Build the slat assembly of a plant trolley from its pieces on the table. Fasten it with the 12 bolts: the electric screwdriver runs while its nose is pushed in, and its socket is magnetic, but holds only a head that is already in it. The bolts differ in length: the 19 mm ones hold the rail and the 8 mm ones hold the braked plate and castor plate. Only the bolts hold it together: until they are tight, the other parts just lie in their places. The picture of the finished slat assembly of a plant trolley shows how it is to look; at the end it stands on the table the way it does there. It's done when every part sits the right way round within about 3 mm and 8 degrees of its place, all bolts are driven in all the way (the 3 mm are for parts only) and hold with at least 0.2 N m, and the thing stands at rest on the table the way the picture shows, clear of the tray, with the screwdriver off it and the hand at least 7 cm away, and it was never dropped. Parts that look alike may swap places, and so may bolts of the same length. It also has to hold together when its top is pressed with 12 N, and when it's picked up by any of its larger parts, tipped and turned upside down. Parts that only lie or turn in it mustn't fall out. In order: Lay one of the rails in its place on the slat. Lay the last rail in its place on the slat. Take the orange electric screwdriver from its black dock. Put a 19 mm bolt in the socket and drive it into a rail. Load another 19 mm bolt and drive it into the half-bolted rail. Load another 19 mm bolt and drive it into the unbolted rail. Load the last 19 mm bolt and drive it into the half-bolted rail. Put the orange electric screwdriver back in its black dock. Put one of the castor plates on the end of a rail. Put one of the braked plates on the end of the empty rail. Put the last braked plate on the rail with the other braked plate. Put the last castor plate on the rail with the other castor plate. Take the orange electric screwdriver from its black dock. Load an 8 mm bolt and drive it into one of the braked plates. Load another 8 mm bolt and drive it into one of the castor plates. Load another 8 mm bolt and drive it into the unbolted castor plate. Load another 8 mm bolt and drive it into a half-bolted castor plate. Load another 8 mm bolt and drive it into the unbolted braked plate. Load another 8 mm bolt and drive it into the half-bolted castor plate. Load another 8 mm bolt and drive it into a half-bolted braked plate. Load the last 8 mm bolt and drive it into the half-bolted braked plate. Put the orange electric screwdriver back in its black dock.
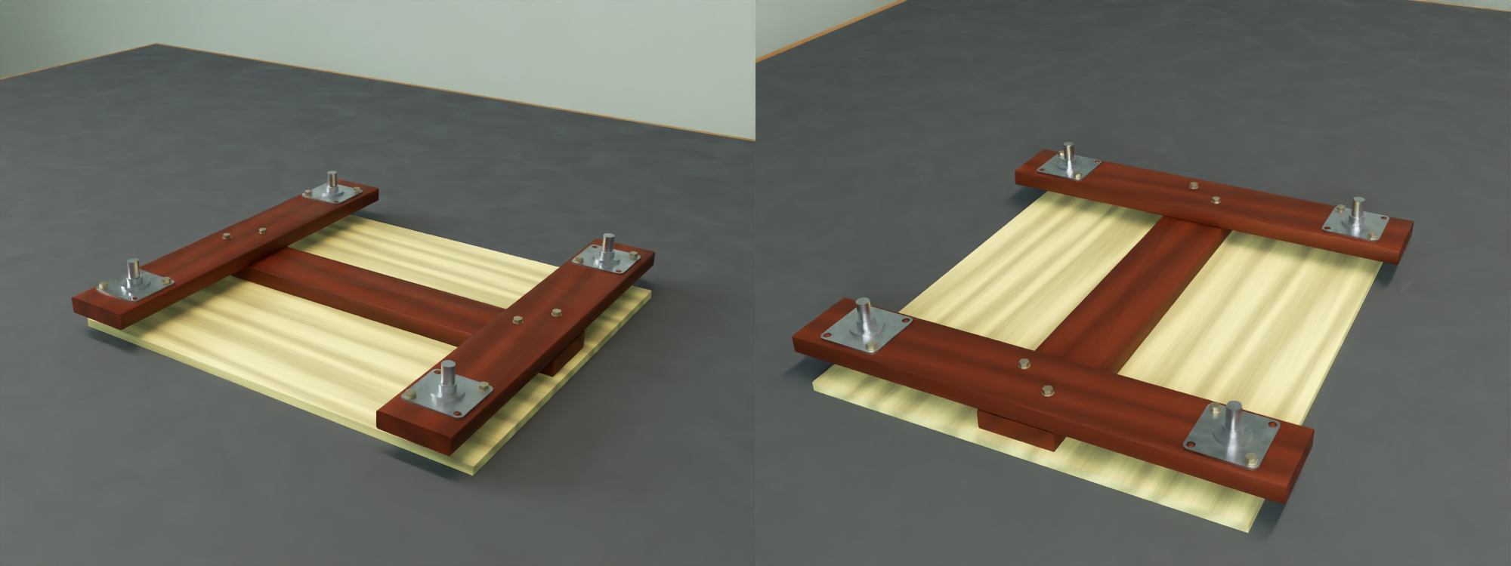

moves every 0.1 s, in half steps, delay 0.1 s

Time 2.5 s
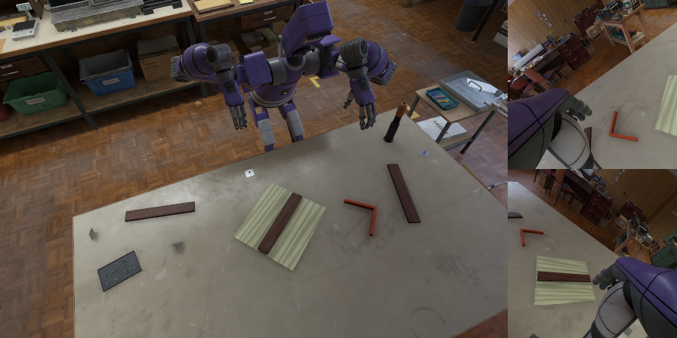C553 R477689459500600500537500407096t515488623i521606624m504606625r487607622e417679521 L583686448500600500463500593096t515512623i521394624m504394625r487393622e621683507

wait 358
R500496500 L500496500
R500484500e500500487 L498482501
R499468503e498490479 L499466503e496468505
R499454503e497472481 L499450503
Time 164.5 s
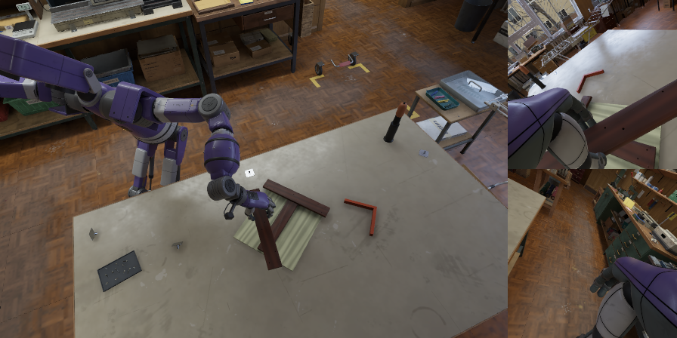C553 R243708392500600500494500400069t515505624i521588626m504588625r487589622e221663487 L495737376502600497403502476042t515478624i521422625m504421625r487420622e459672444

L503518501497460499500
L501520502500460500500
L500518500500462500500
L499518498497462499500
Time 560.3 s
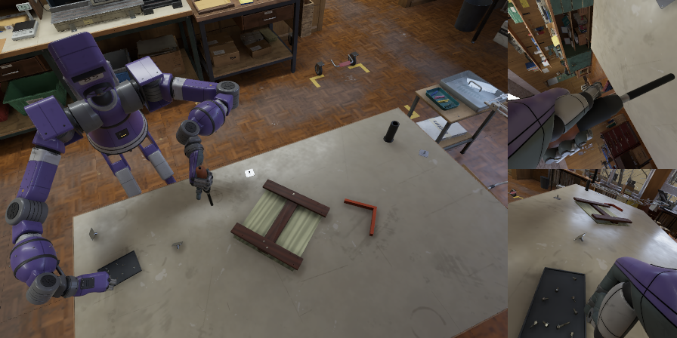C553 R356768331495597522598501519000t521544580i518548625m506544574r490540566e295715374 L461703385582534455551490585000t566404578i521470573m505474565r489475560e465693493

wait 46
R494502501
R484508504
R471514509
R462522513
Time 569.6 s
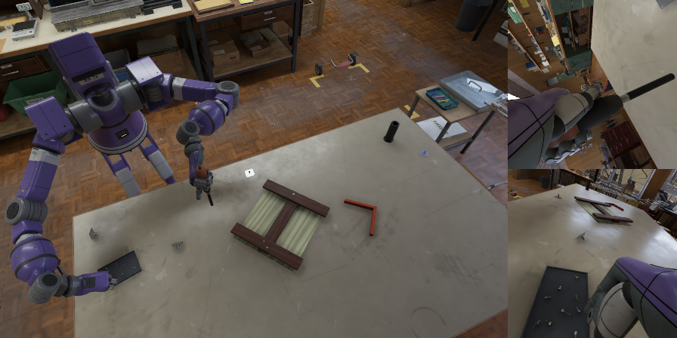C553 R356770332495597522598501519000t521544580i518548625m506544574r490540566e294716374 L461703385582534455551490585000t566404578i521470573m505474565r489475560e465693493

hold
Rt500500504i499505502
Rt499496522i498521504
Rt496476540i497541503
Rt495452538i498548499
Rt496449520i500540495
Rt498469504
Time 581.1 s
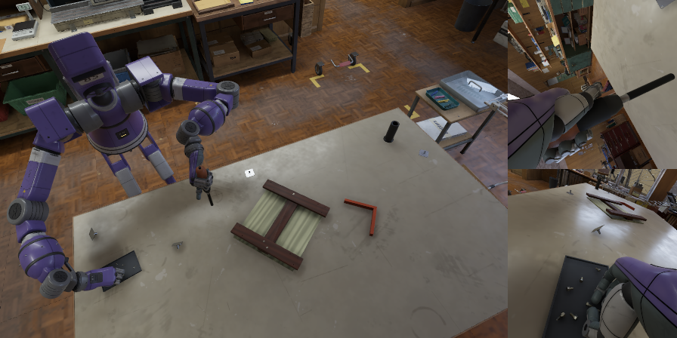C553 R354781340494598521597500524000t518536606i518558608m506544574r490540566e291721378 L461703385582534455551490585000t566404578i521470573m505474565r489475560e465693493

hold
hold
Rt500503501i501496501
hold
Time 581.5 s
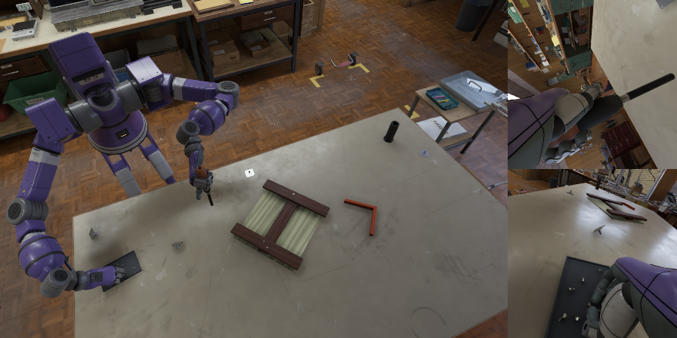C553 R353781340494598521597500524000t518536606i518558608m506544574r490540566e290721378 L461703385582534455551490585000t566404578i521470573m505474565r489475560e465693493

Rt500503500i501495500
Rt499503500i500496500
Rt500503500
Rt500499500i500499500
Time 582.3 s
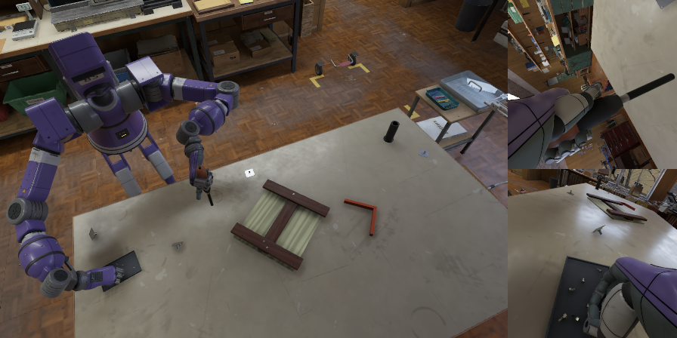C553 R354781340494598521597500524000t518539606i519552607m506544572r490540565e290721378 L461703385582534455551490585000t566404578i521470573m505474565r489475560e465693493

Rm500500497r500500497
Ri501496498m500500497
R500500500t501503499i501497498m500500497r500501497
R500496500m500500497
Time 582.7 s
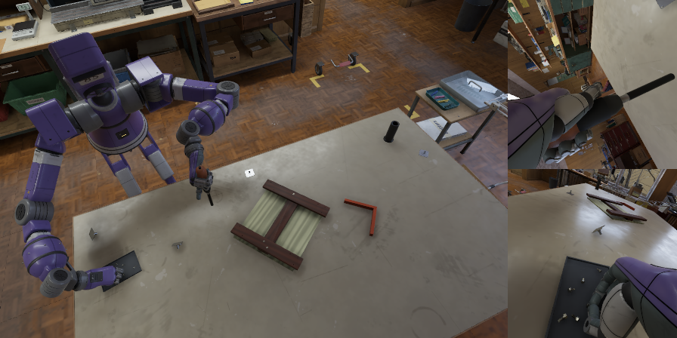C553 R354781340495598521597500524000t517540606i519552608m507544569r490540561e292726380 L461703385582534455551490585000t566404578i521470573m505474565r489475560e465693493

R500490500r500501498
R500484500m500501498r500501499
R500480500r500501499
R498476501r500501499
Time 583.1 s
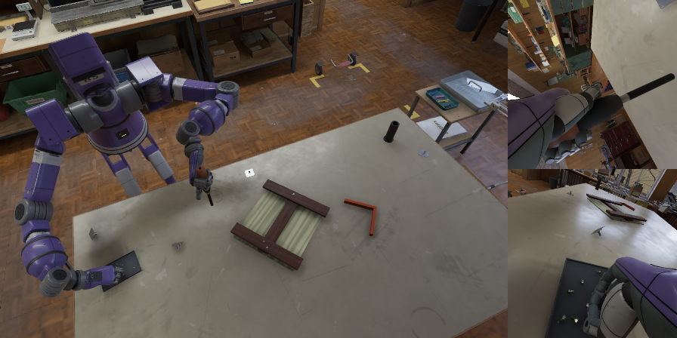C553 R353779340494598521597501524000t518540606i520552608m507544566r490542558e291725380 L461703385582534455551490585000t566404578i521470573m505474565r489475560e465693493

R500474500m500500499
R500480500
R501488502
hold
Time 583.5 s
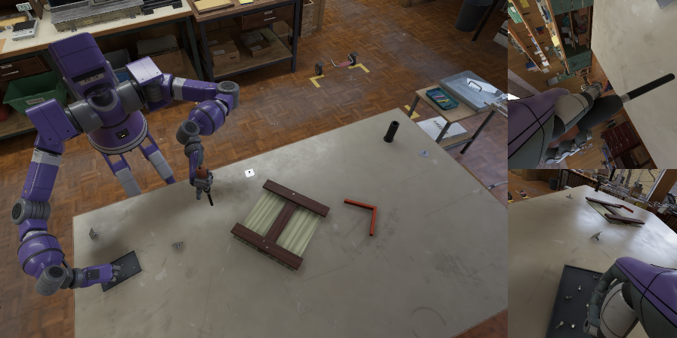C553 R353775340494598521597500524000t518540606i520552608m507545564r490542557e290724379 L461703385582534455551490585000t566404578i521470573m505474565r489475560e465693493

R500498500
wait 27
R500496500
R500488500 L500498500499500503500
R503472501500502500500 L500498500498502505500
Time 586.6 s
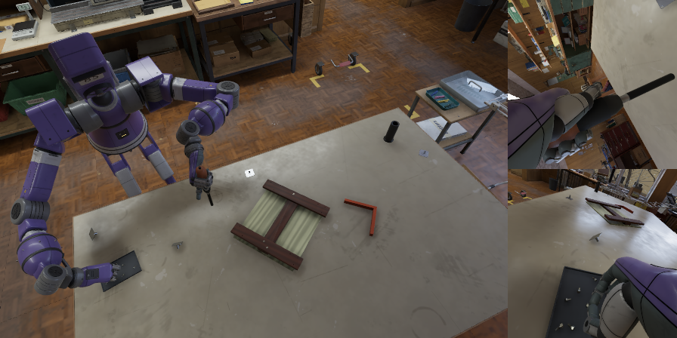C553 R354774340494598521597500524000t518540606i520552608m507545564r490542557e290724379 L461703385582534455551490585000t566404578i521470573m505474565r489475560e465693493

R513454507503506501500 L500500500498502505500
R529442516505510502500 L500500500497502508500
R548438527509518504500 L499500498497502511500
R563436534514526506500 L501500497495502512500
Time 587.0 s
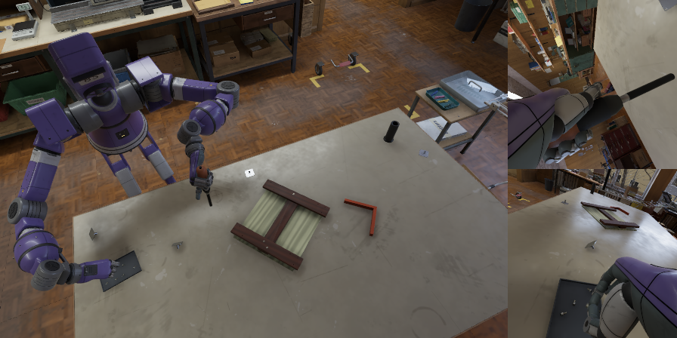C553 R357765342495597523598501520000t518540606i520552608m507545564r490542557e289722378 L461703385581536453553493585000t566404578i521470573m505474565r489475560e465694494

R573436536517530507500 L503500496494504514500
R579440538517532507500 L503500496493504517500
R580450540516532505500 L503500496494504519500
R580464541518532504500e532500492 L503500496492506520500
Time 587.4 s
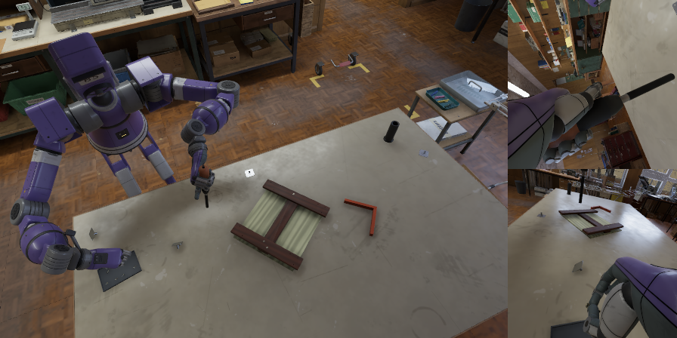C553 R372751350496594535600505499000t518540606i520552608m507545564r490542557e294721376 L462704384575542449555502584000t566404578i521470573m505474565r489475560e465695496

R580476544520534503500 L503500496491506521500
R575488544519534501500 L501502497492506520500
R574496542521532500500 L502500495492506520500
R571500540524530499500 L502500495492506520500
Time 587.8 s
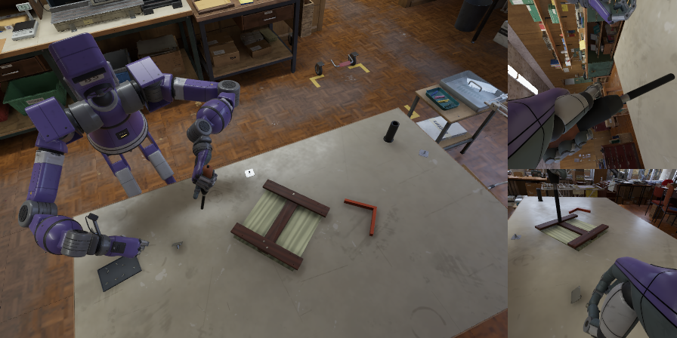C553 R387746358502589545597509479000t518540606i520552608m507545564r490542557e301722375 L462704383568548445557514581000t566404578i521470573m505474565r489475560e465696499

R561500534526528498500 L503502496491504518500
R553500528528526497500 L503502496491504518500
R549498524529524496500 L501502497493504517500
R544498520531522495500 L501500497495504516500
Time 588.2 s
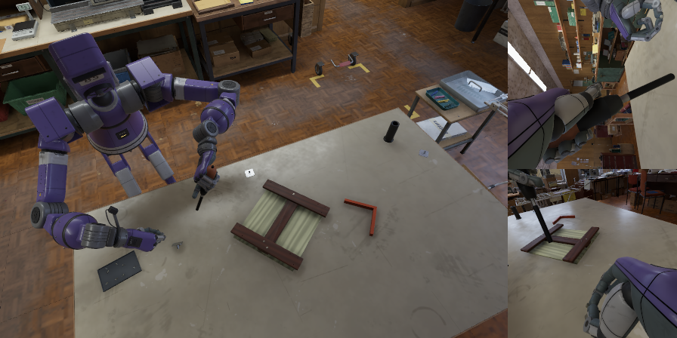C553 R403745368515578561590515458000t518540606i520552608m507545564r490542557e309726377 L462705381558554438557528578000t566404578i521470573m505474565r489475560e465697501

R540498520533520494500 L503504496494504514500
R537496519533520494500 L500506496494504514500
R535498520533520494500 L496508497495504512500
R533500519530520493500 L494508497496502509500
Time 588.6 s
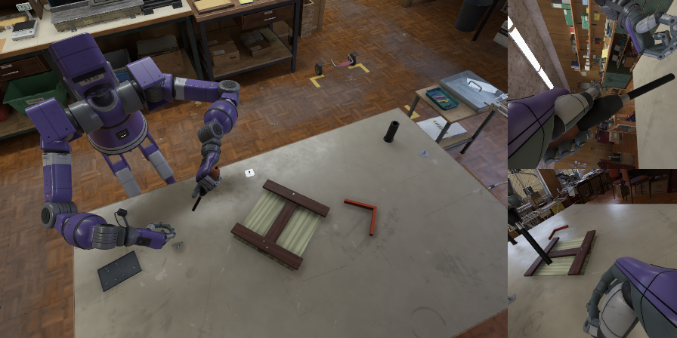C553 R413744372528561574583523449000t518540606i520552608m507545564r490542557e313730380 L462706380550557434555538574000t566404578i521470573m505474565r489475560e465699502

R533500519530518493500 L491512496497502508500
R531498520530518493500 L488514495499502507500
R527498517527516495500 L489516497498502505500
R522500516522514495500 L487516498
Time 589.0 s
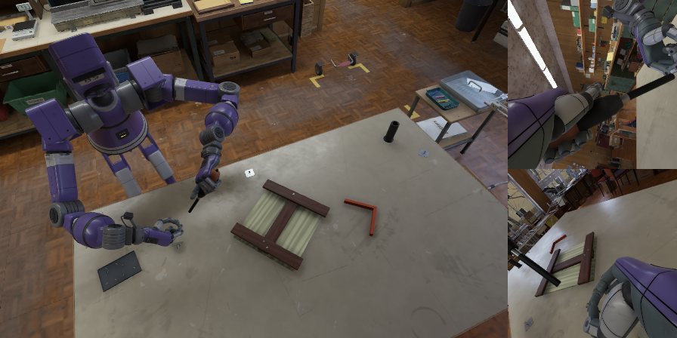C553 R420743377541541581577532445000t518540606i520552608m507545564r490542557e316735384 L460709379545558432554542573000t566404578i521470573m505474565r489475560e464701502

R517500511516510496500 L489510497
R514500509512508498500 L492508497
R510500506508506498500 L495506498
R507500505506504499500 L495504498
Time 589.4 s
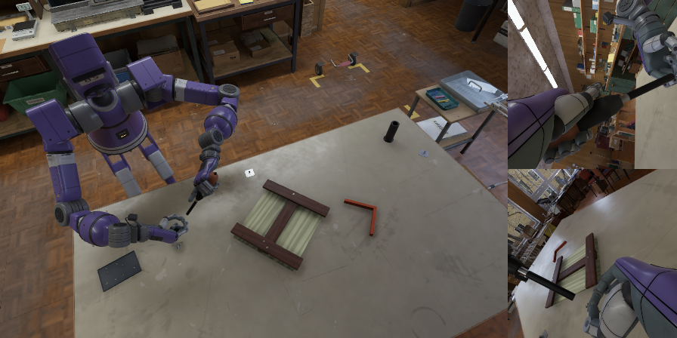C553 R424742379548530582574536443000t518540606i520552608m507545564r490542557e317738387 L458711379544558431554544572000t566404578i521470573m505474565r489475560e464703501

hold
R500500500
hold
hold
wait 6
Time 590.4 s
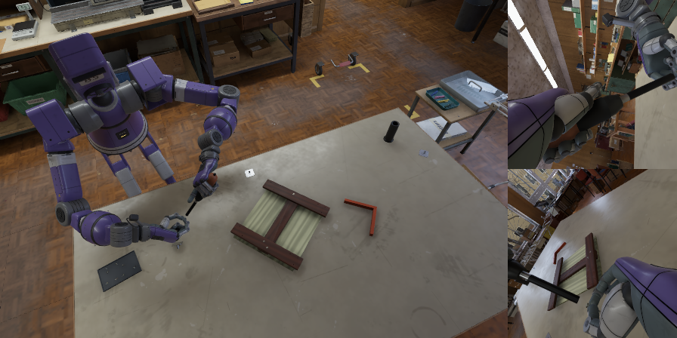C553 R426742380551527582572538443000t518540606i520552608m507545564r490542557e318739387 L458712378544558431554544572000t566404578i521470573m505474565r489475560e464704501

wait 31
Rt501503499
hold
hold
hold
hold
hold
hold
hold
hold
hold
hold
hold
hold
hold
hold
hold
R503498501
R507496501
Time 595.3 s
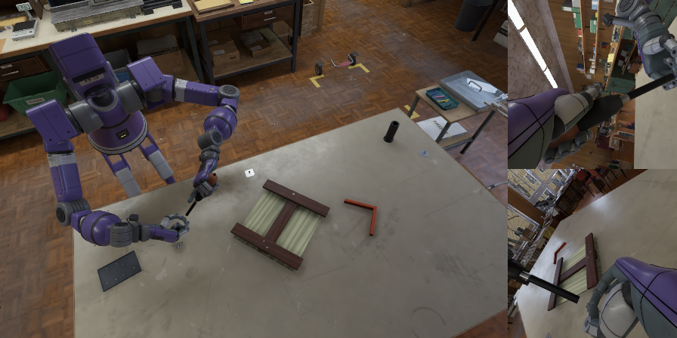C553 R426742380551527582572538443000t518540606i520552608m507545564r490542557e318739387 L458712378544558431554544572000t566404578i521470573m505474565r489475560e464704501

R509494500
R507492501
R505492502
R505494502
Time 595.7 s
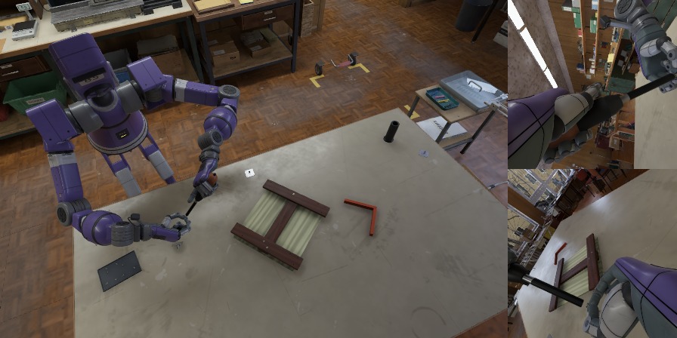C553 R427741380551527582572538443000t518540606i520552608m507545564r490542557e319738387 L458712378544558432554544572000t566404578i521470573m505474565r489475560e464704501

R503496501
R502496499
hold
R501498502
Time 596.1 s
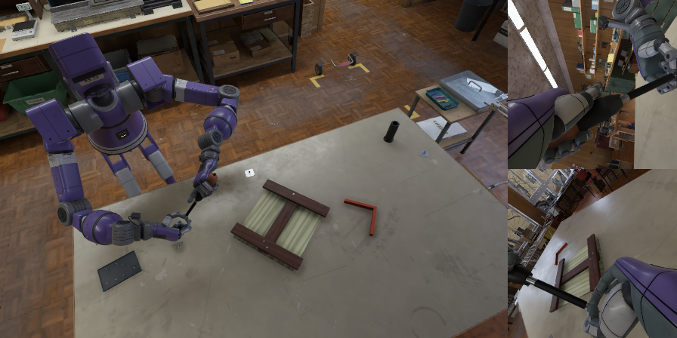C553 R428740380551527582572538443000t518540606i520552608m507545564r490542557e320738387 L458712378544558431554544572000t566404578i521470573m505474565r489475560e464704501

R501498502
hold
hold
hold
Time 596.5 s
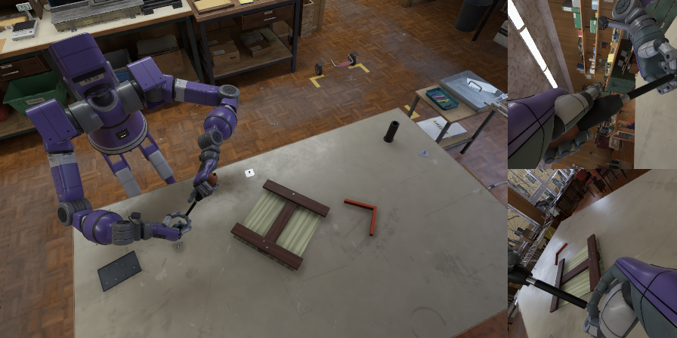C553 R428740380551527582572538443000t518540606i520552608m507545564r490542557e320738387 L458712378544558431554544572000t566404578i521470573m505474565r489475560e464704501

hold
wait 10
R500498500496504497500 L499500503505494502500
R499496503492510497500 L502502504509488504500
R497496504489516497500 L501502506511484503500
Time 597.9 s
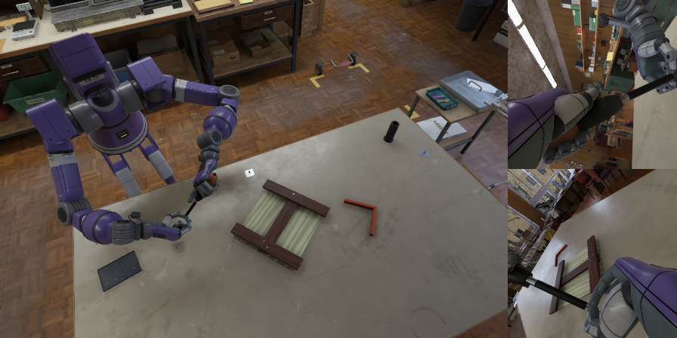C553 R428740380553528580572537440000t518540606i520552608m507545564r490542557e320738387 L458712379545560434552543574000t566404578i521470573m505474565r489475560e464704500

R500496504488518495500 L501502506513482502500e500496487
R502498504486516496500 L501502506514482504500
R501498502486516496500 L500502504514482504500
R501498502488516495500 L498504505514482504500
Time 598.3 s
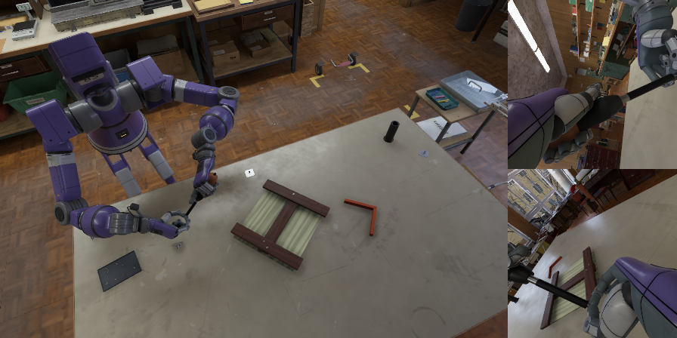C553 R428739380563533570564529429000t518540606i520552608m507545564r490542557e315740389 L459713380551567445541537583000t566404578i521470573m505474565r489476559e464703498

R502498499488516495500 L498502505512484505500
R502496499488516495500 L499502507512484505500
R501496502489518497500 L499504507514482504500
R499498503489518497500 L497502506513482502500
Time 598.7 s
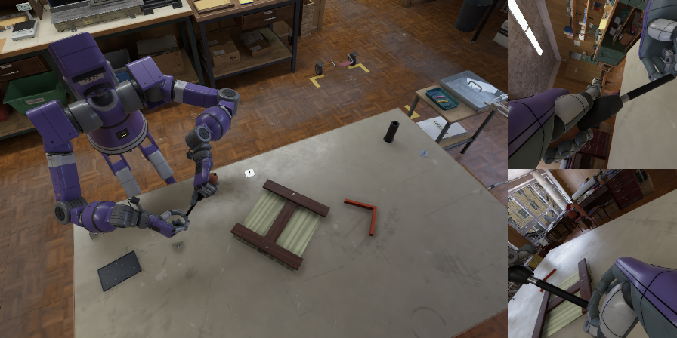C553 R429739380572537559556520420000t518540606i520552608m507545564r490542557e312743392 L459714382555572458529531591000t565404578i521470573m505474565r489476559e463703494

R497498504488516495500 L498502505513484502500
R497498504488516495500e495518521 L499502507514484504500
R500500504489516497500 L501500506514484504500
R502500504495506498500 L499500503505492502500
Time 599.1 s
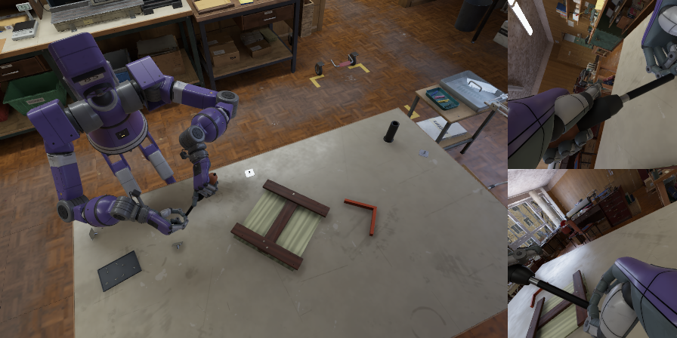C553 R428739380580539546546511412000t518540606i520552608m507545564r490542557e311747396 L459715384557577471517523596000t565404578i521470573m505474565r489476559e463702489

R503500501504494503500 L499498498496506497500
R504500500509486504500 L499498494491514496500
R505500497512484505500 L499498494488516495500
R503500496514482504500 L497498495486516496500
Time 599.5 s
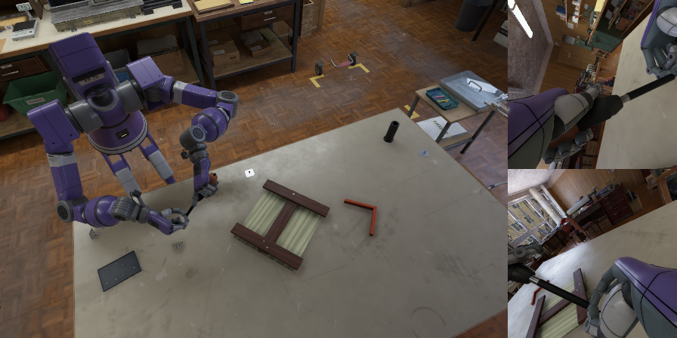C553 R429739380577538551550514414000t518540606i520552608m507545564r490542557e311746395 L459715383557575467522525594000t566404578i521470573m505474565r489476559e463702489

R501500497513482502500 L497498495487516498500
R501500497511484503500 L497498495487516498500
R499500498512484505500 L497496495487518498500
R499498498512484505500 L497496495489518497500
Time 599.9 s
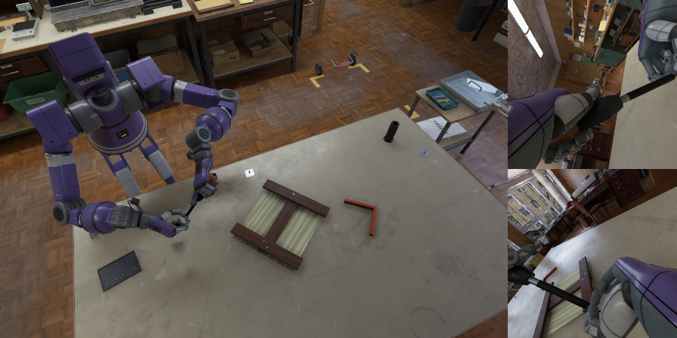C553 R429739380569535564559524423000t518540606i520552608m507545564r490542557e312742390 L459714381554570453534533588000t565404578i521470573m505474565r489476559e463704494

R498498501512484505500 L497496495489516497500
R498500501511484503500 L497496495487516498500
R501498502511484503500 L497496495486516496500
R503500501512482505500 L497498495488516495500
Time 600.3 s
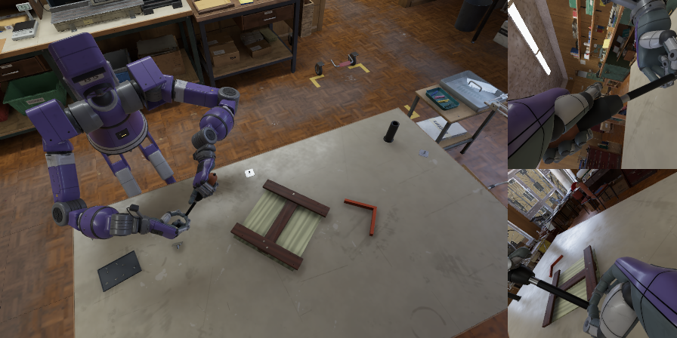C553 R428739380561531573566531432000t518540606i520552608m507545564r490542557e315739387 L458713380550565442544539581000t566404578i521470573m505474565r489476559e463704498

R503500501512482505500 L497496495489516497500
R503500501508488503500 L498496496492512497500
R502498499 L499498498
R501498497
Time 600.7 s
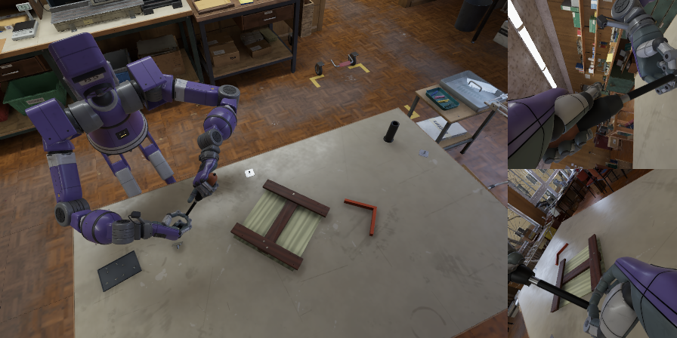C553 R428739381550527582573538443000t518540606i520552608m507545564r490542557e319737386 L458712378544558432554543572000t566404578i521470573m505474565r489476559e464704501

hold
R500500500
R500502500
R497502499
hold
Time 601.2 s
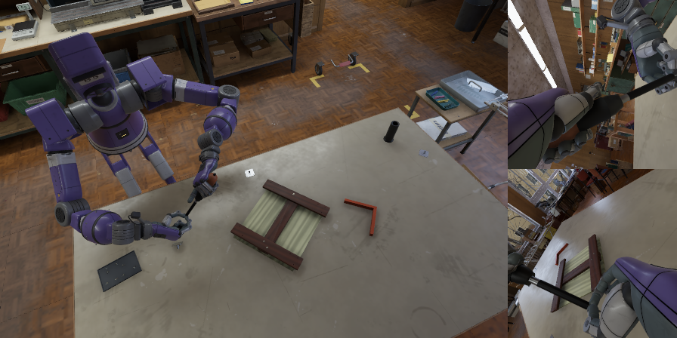C553 R428739380550527582573538443000t518540606i520552608m507545564r490542557e319736386 L458712378544558432554543572000t566404578i521470573m505474565r489476559e464704501

hold
hold
hold
hold
hold
Rt501503498
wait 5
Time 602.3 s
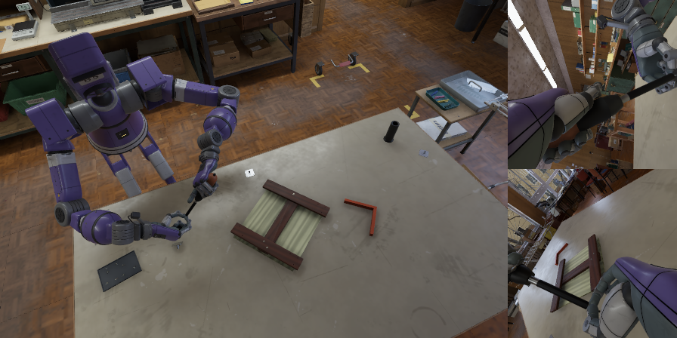C553 R428739380551527582573538443000t519540606i520552608m507545564r490542557e319737386 L458712378545558432554543572000t566404578i521470573m505474565r489476559e464704500

R500502500i500497499
R499504498t501502499m500500501
R496508497r500500501
R495508498t500502499i500498499
R495508498m500500501r500499501
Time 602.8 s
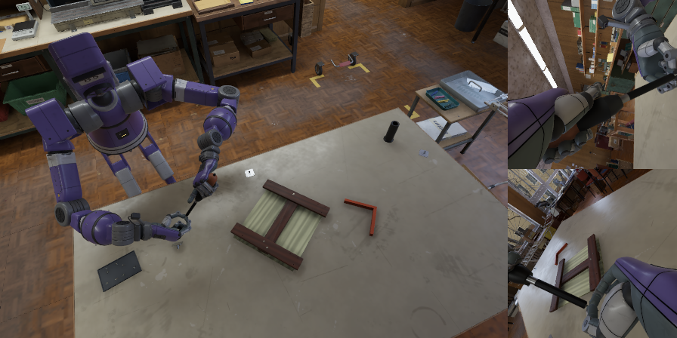C553 R428740380550527582573538443000t519539606i519552608m507544565r490542558e319737386 L458712378545558432554543572000t566404578i521470573m505474565r489476559e464704500

R495506498
R495506498m500500501
R496504497r500500501
Rm500500501
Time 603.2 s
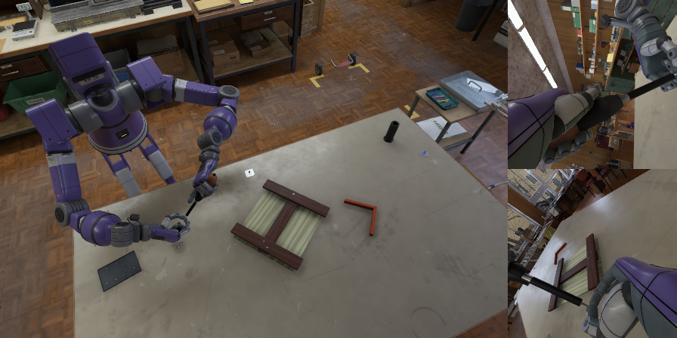C553 R427742380550527582573538443000t519539606i519552608m507544566r490542559e318737386 L458712378545558432554543572000t566404578i521470573m505474565r489476559e464704500

hold
hold
hold
hold
Rt499502499
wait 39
R500502500
Rt500501500i500499500
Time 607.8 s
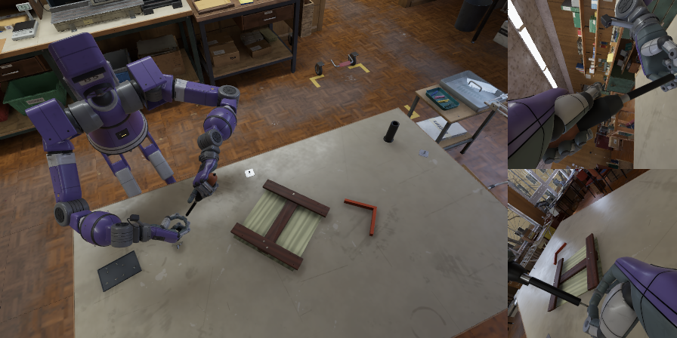C553 R426742379551527582573538443000t518539606i519552608m507544566r490542559e318737386 L458712378545558432554543572000t566404578i521470573m505474565r489476559e464704500

Rt500499500i500501500
Rt500498500i500502500
Rt500497500i500503500
Rt500497500i499503500
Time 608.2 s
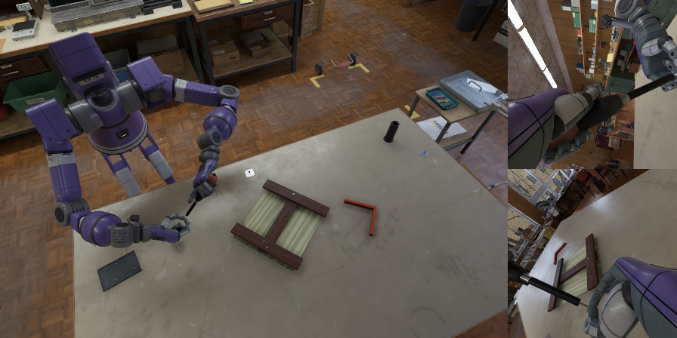C553 R427742379551527582573538443000t518539606i519553608m507544567r490542559e318737386 L458712378545558432554543572000t566404578i521470573m505474565r489476559e464704500

Rt500494501i499507500m500500502r500499502
Rt500496500m500498504r500499504
Rm500499505r500499505
Rm500500505
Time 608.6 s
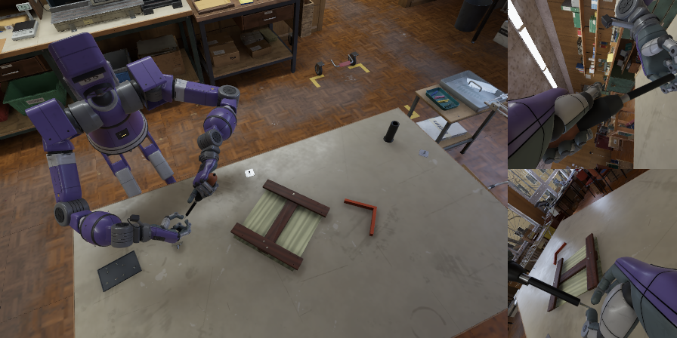C553 R427742379551527582573538443004t518533607i518559608m507544569r490541561e318737386 L458712378545558432554543572000t566404578i521470573m505474565r489476559e464704500

R497498499m500500502r500500503 L503496501
R494496492m499500502 L506490503e503486505
R485494481 L512482505
R476490467 L520476508
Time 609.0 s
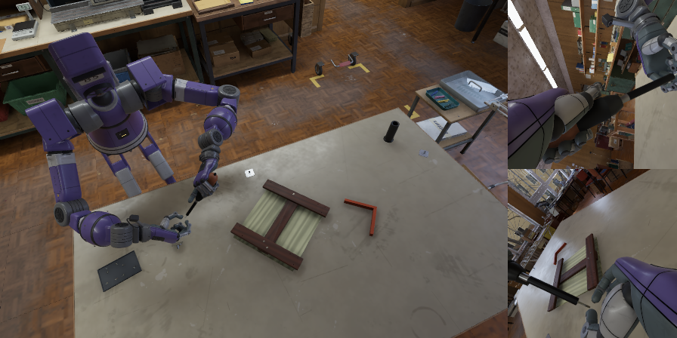C553 R426742379551527582573538443004t518533607i518561608m507543573r490541566e318737386 L458712379545558432554543572000t566404578i521470573m505474565r489476559e464703501

R469490462496498502500 L528476510502500499500
R465490464489496506500 L540482515502500495500
R464492469481494508500 L554494521503500489500
R464492474473492509500 L574506529506500486500
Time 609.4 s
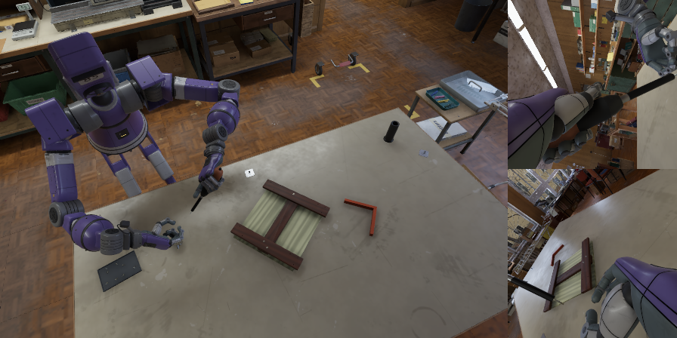C553 R420740371549531582573537442005t518533607i518561608m506543574r490541566e315734384 L464707381546557432555542572000t566404578i521470573m505474565r489476559e465698504

R466492477468492512500 L588514535509500482500
R466494479467492515500 L596514540508498480500
R466494479467490515500 L597514542508498480500
R466494477466490513500 L597516539509500479500
